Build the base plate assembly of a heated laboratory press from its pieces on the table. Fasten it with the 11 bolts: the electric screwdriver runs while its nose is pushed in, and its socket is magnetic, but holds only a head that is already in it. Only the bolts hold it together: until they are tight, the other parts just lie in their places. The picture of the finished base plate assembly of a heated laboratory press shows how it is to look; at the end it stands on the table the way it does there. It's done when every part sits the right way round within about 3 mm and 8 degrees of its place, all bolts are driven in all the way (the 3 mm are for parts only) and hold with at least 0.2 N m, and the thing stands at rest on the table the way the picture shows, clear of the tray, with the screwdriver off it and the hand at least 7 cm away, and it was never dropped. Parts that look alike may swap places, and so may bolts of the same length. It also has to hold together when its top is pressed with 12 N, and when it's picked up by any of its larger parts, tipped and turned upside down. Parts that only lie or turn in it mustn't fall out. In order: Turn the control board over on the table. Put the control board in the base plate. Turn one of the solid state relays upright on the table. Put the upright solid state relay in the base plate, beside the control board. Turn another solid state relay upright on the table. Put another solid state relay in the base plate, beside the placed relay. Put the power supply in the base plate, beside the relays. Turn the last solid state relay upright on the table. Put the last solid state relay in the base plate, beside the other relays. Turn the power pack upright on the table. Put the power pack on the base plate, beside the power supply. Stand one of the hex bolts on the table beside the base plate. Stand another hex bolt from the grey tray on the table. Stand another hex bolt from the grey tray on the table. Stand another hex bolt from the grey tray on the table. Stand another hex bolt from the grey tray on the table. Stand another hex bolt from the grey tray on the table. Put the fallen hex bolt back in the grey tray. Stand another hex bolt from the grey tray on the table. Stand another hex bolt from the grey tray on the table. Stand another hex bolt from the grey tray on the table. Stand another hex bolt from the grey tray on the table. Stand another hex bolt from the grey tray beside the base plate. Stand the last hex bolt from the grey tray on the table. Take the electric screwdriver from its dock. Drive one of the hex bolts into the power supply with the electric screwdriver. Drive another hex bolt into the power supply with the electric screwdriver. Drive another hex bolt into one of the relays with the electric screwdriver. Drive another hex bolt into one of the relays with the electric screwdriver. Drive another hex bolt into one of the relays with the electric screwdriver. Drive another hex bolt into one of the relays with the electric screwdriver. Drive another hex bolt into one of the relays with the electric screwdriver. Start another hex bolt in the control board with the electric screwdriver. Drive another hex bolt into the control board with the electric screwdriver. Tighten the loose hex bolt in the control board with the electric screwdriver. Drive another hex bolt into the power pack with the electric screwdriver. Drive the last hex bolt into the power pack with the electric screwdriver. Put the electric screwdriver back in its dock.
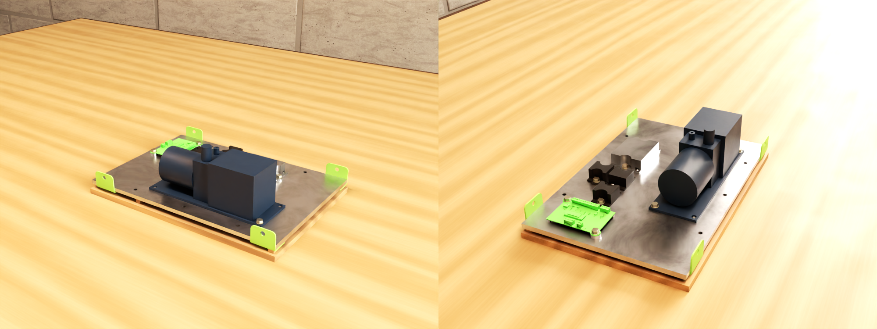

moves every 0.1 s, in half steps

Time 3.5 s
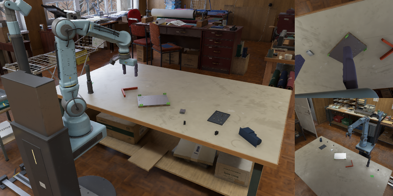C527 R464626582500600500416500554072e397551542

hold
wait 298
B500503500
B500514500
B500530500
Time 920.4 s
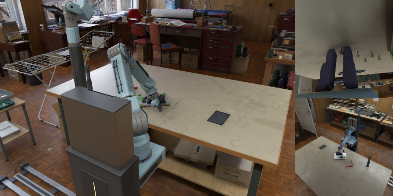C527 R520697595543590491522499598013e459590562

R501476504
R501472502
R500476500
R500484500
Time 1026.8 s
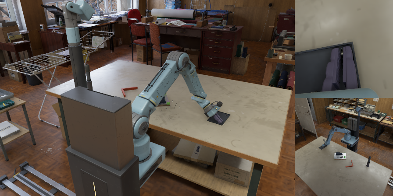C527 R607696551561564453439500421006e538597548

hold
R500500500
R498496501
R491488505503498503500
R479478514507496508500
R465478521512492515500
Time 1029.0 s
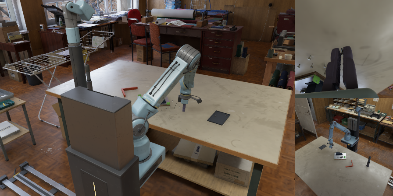C527 R553692582493600506482505402006e547585521

R439506532505484532500
R441508532504486530500
R444512528504486528500
R453512523504488524500
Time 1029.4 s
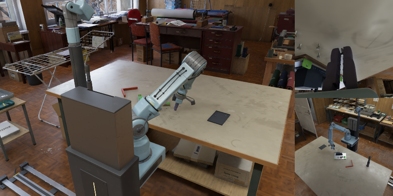C527 R540693589470595507492505400006e554594522

R469512515502492516500
R482508509501496510500
hold
hold
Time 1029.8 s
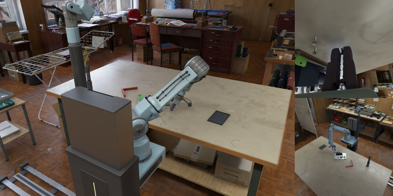C527 R535695591462592507496506400006e557599523

hold
hold
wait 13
R500502500499500503500
R500504500496498506500
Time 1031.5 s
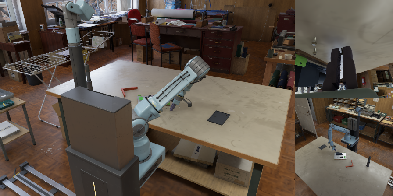C527 R535695591461592507495505400006e558599523

R500506500494498508500
R498508501494500508500
R500506500496500506500
R500506500497500503500
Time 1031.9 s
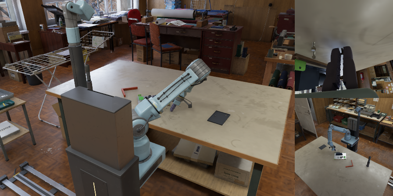C527 R535697591456590503496502400006e559603524

R500504500
R500504500
R500500500
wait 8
R500500500500500500508
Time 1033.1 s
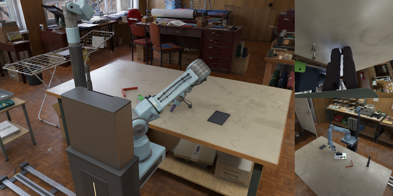C527 R535697591456590503496501400006e560603524

hold
hold
hold
R500500500500500500514
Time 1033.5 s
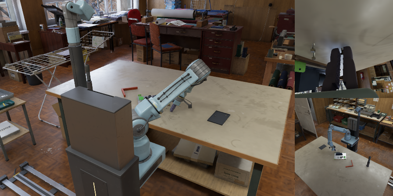C527 R535697591456590503496501400006e560603524

R500500500500500500503
hold
hold
R500500500500500500503
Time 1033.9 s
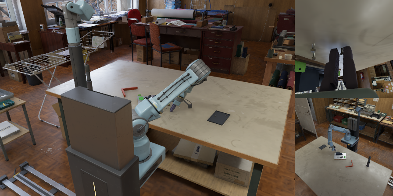C527 R535697591456590503496501400009e560603524

hold
hold
R499498498
R501494497
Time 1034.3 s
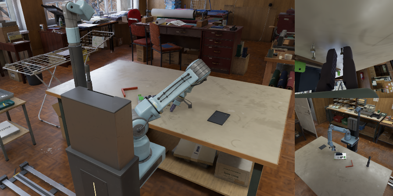C527 R535697591456590503496501400012e560603524

R501482497
R499474498
R499474498
R500480500
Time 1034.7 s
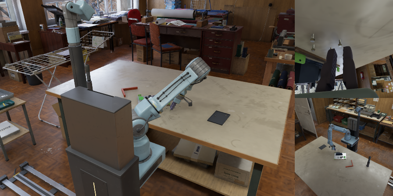C527 R535692591456590503496501400012e558600522

R500490500
hold
hold
R500500500
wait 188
R503500501
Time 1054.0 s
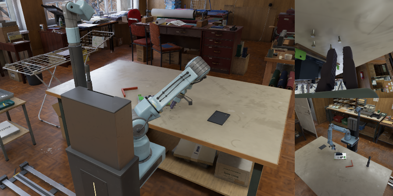C527 R535691591456590503496501400012e558599522

R511500502501498496500
R525500504501494491500
R542498510501488485500
R560500513500484477500
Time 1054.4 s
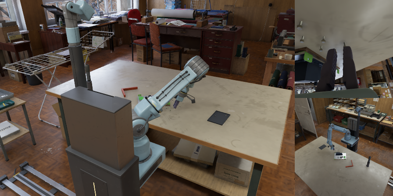C527 R543691592464593501502502400012e557599523

R567502514501482474500
R571500515501482472500
R570500511503482471500
R569500509504480471500
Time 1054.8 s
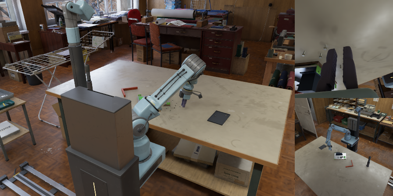C527 R558691595484599499517501401012e554598527

R568500505504480471500
R563500503507482472500
R561500499510482473500
R560500495510482473500
